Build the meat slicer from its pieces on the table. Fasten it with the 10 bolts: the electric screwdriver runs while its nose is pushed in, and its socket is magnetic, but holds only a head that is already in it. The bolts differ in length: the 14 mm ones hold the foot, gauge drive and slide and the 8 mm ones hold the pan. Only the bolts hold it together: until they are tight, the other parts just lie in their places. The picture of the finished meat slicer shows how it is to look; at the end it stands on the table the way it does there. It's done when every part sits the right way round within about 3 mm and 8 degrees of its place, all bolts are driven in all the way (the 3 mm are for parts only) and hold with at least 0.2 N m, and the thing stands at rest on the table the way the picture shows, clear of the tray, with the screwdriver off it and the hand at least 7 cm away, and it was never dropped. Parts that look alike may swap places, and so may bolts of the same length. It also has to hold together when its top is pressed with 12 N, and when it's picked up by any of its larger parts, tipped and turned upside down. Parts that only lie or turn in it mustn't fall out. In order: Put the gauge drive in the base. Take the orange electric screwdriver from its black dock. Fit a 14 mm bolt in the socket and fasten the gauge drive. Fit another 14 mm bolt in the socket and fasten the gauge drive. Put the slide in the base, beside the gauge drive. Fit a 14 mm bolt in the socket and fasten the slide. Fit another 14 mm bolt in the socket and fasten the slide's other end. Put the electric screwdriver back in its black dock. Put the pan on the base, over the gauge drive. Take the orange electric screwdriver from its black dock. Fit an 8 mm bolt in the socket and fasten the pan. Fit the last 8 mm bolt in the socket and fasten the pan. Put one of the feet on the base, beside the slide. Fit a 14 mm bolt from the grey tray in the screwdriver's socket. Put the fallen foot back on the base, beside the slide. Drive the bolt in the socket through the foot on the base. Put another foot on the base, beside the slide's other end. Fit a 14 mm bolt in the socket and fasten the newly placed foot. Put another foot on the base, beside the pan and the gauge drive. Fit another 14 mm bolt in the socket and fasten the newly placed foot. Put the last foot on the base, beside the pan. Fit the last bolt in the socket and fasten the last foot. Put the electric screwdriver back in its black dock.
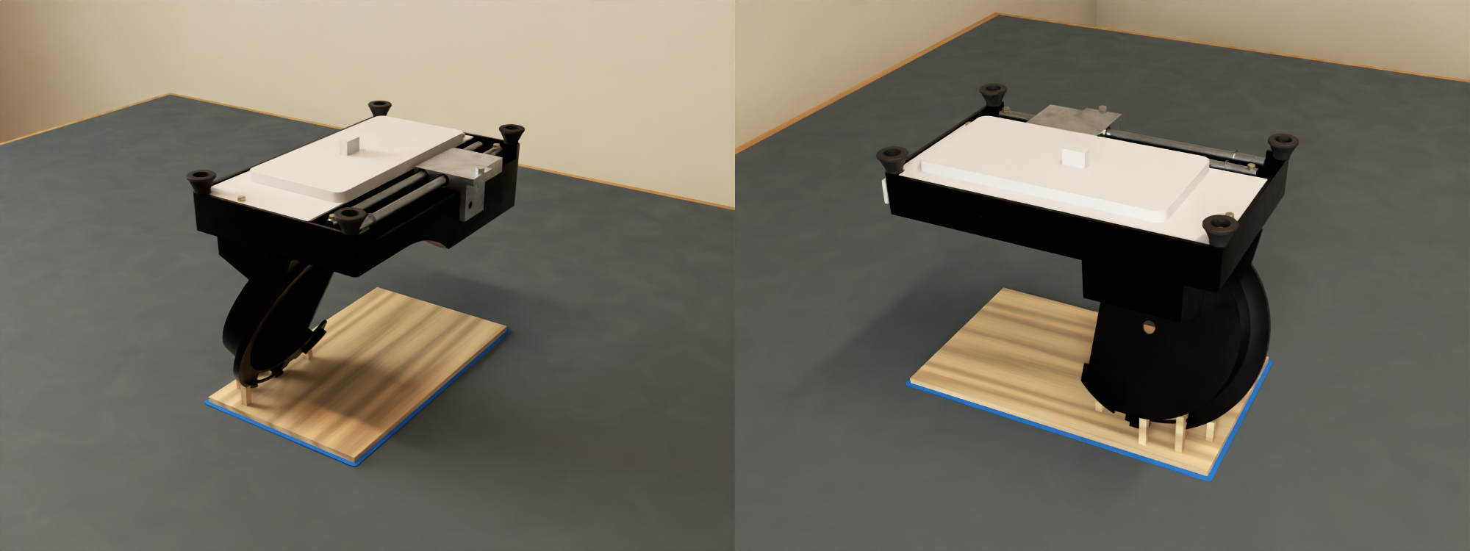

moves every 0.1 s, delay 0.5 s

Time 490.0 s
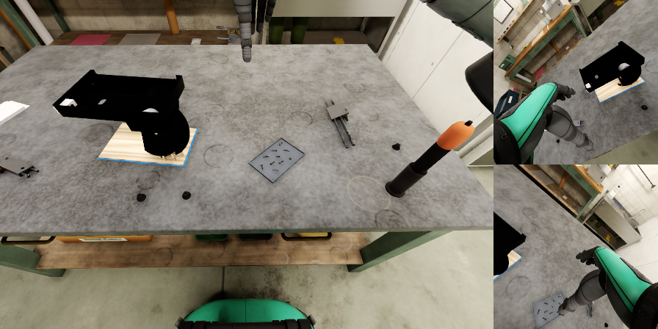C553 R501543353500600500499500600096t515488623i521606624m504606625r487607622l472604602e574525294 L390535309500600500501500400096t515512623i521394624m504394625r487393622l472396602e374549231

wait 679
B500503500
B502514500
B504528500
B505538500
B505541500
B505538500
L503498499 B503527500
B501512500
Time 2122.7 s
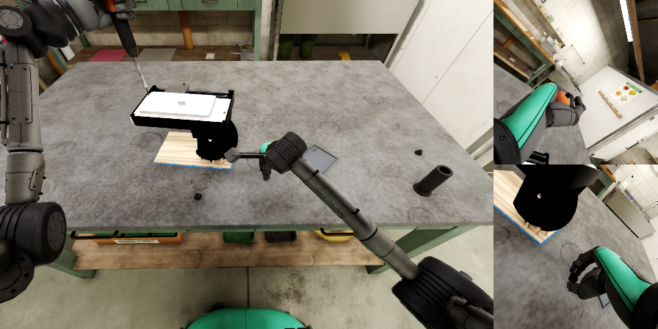C551 R515619339500600500499500600017t516532625i524563625m506565626r490541563l479539557e575595258 L449522379598492518519509402000t536436603i520464570m506465570r491468564l478468559e416576276

Lm499492487 B511503500
B520505500
Rt499502499 B525506500
B524506500
B518505500
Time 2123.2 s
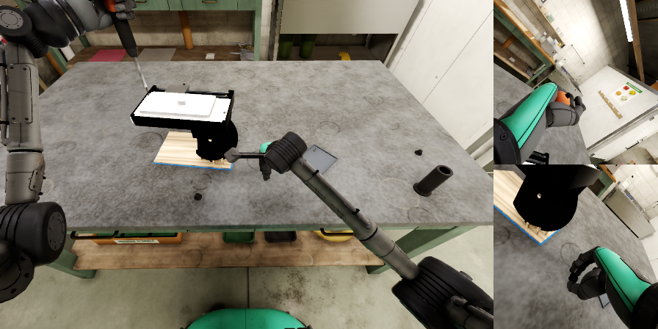C551 R515619339500600500499500600017t516532624i524563625m506565626r490541563l479539557e575595258 L449522379598492518519509402000t536436603i520464570m506465570r491468564l478468559e416576276

Lm500492487 B510503500
hold
Rt500503500
hold
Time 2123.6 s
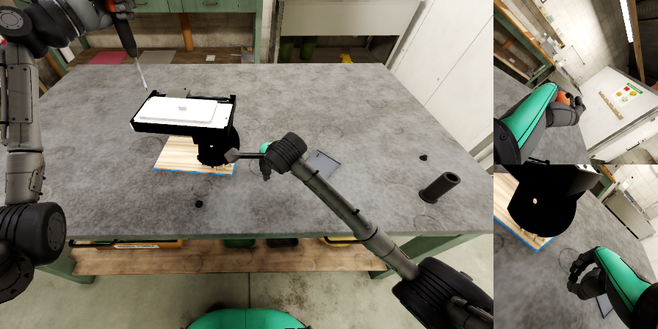C551 R515619339500600500499500600017t516532624i524563625m506565626r490541563l479539557e575595258 L449522379598492518519509402000t536436603i520464570m505465570r491468564l478468559e416576276

hold
Rm500498499
Lm501492487
hold
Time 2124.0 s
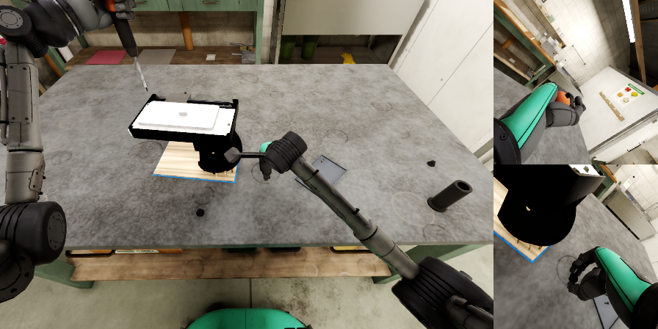C551 R515619339500600500499500600017t515531624i524563625m506565626r490541563l479539557e575595258 L449522379598492518519509402000t536436603i520464570m505465570r491468564l478468559e416576276

hold
hold
hold
Li501491485l500490489
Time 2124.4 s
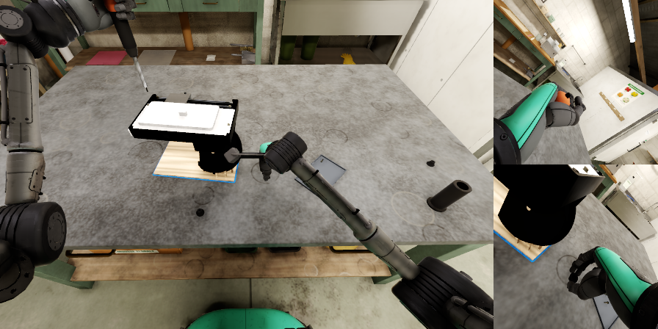C551 R515620339500600500499500600017t515532625i524563625m506565626r490541563l479539557e575595257 L449522379598492518519508402000t536436603i520464570m505465570r491468564l478468559e416575276

hold
hold
Rt501503499
Lm500492488
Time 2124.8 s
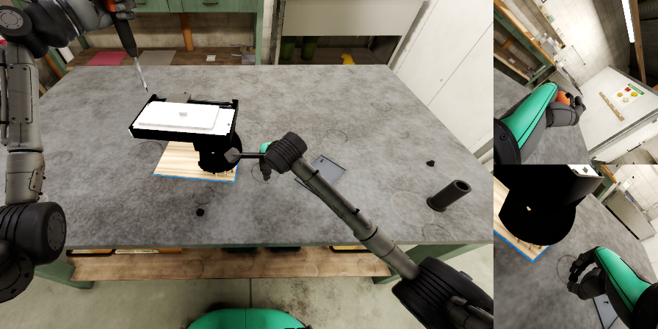C551 R515619339500600500499500600017t515531625i524563625m506565625r490541563l479539557e575595258 L449522379598492518519509402000t536436603i520464570m506465570r491468564l478468559e416576276

hold
hold
Rt500503499
hold
Li502491485
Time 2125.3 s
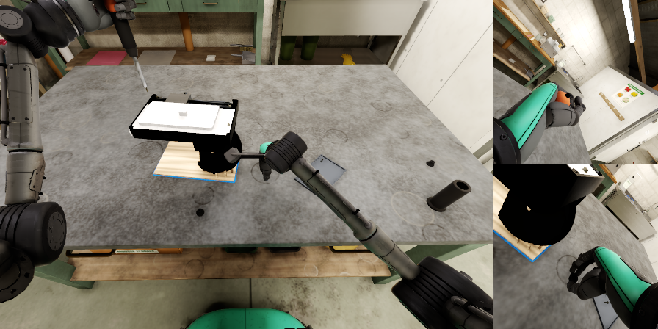C551 R515619339500600500499500600017t516532624i524563625m506564625r490541563l479539557e575595258 L449522379598492518519509402000t536436603i520464570m506465570r491468564l478468559e416576276

hold
hold
Lm499492487
Rt499503499
hold
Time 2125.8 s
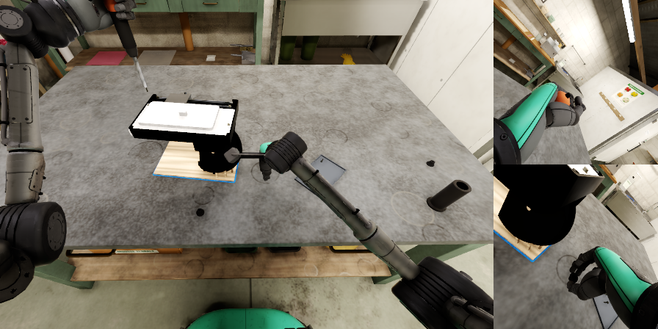C551 R515619339500600500499500600017t516532624i524563625m506564625r490541563l479539557e575595258 L449522379598492518519509402000t536436603i520464570m506465570r491468564l478468559e416576276

hold
Ll499490490
hold
Lm500492487
Ll500490490
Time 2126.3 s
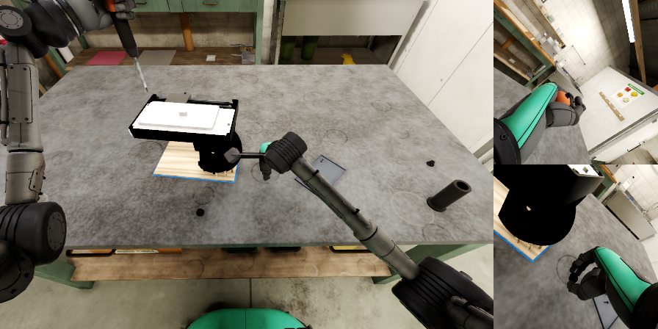C551 R515619339500600500499500600017t516532624i524563625m506564625r490541563l479539557e575595258 L449522379598492518519509402000t536436603i520464570m505465570r491468564l478468559e416576276

hold
Rt500503500
R500497500
R499490501500498500500
R498481504500496500500 Lm501492487
R496469507501493500500
R495458510501490500500
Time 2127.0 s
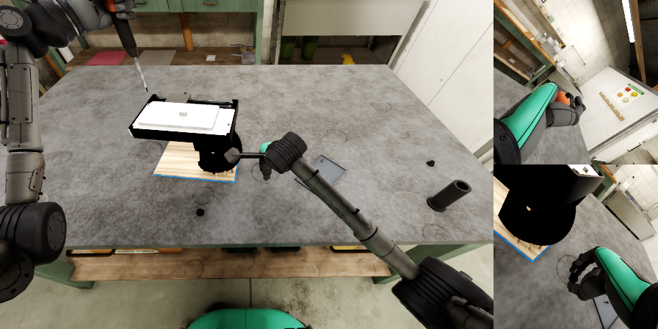C551 R515619339500600500499500600017t515532624i524563625m506565625r490541563l479539557e575595258 L449522379598492518519509402000t536436603i520464570m505465570r491468564l478468559e416576276

R494451511501489500500
R493449512501489500500
R492449512501488500500 Li501491485
R491450514500488500500
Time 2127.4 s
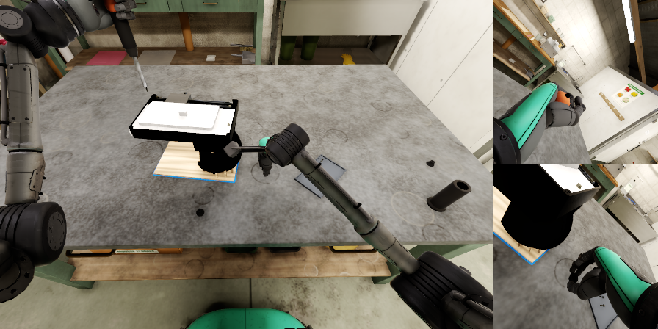C551 R514614341500600500495500600017t515532625i524563625m506565625r490541563l479539557e575594260 L449522379598492518519509402000t536436603i520464570m506465570r491468564l478468559e416576276

R489458519500488500500
R486468526501489500500
R481482533501489500500e491471524 Lm500492488
R478492539501489500500e497464525
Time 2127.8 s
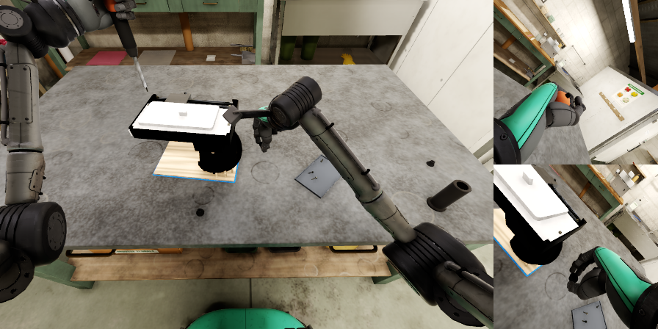C551 R511593346500600502479498598017t515532625i524563625m506565625r490541563l479539557e572588270 L449522379598492518519509402000t536436603i520464570m506465570r491468564l478468559e416576276

R479497542502489501500e492465522
R480499539502490501500
R484500529502493501500
R489501518502495501500 Li502491485
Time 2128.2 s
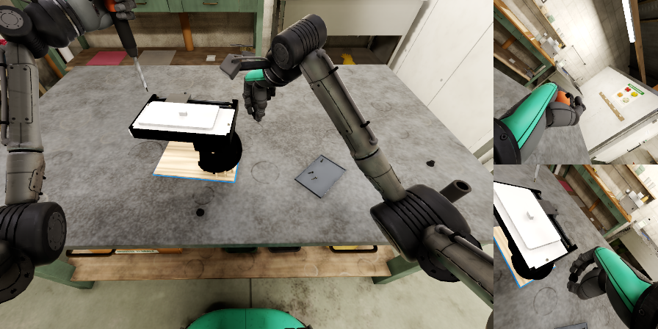C551 R506577355500600502462498592017t515532625i524563625m506565625r490541563l479539557e567577282 L449522379598492518519509402000t536436603i520464570m506465570r491468564l478468559e416576276

R495500509
hold
R501500500 Lr500487490
Lm499492487
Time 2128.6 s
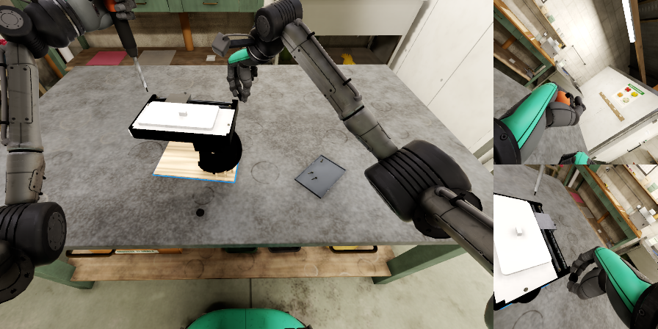C551 R496576373500600503447497585017t515532625i524563625m506565625r490541563l479539557e559561292 L449522379598492518519508402000t536436603i520464570m506465570r491468564l478468559e416576276

hold
hold
hold
Lr500487491
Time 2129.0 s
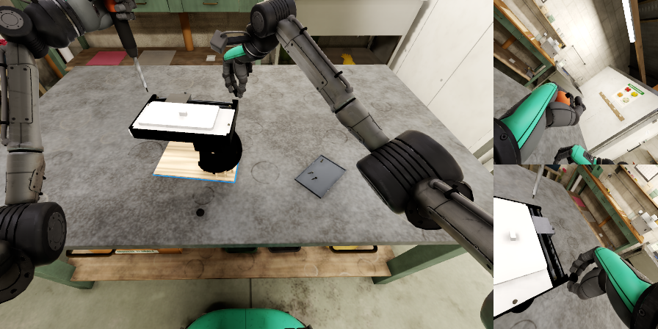C551 R495576376499600504445496583017t515532625i524563625m506565625r490541563l479539557e557560293 L449522379598492518519509402000t536436603i520464570m506465570r491468564l478468559e416576276

hold
Lm500492487
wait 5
Lm501492488
hold
hold
hold
hold
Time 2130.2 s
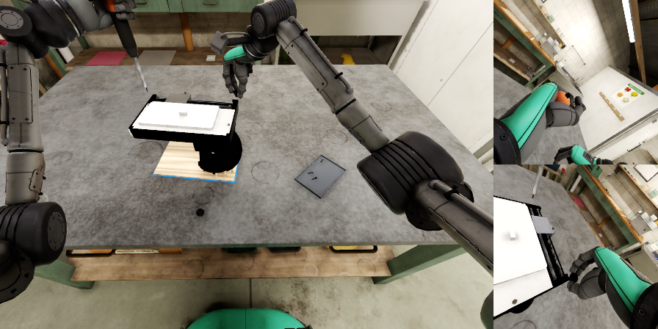C551 R495576376499600504445496583017t515532625i524563625m506565625r490541563l479539557e558560293 L449522379598492518519509402000t536436603i520464570m505465570r491468563l478468559e416576276

hold
Li501491485
hold
Lm500492487
hold
R500500499
R499504499501500501500
R499507500502500502500
R500508500 Lr500487492
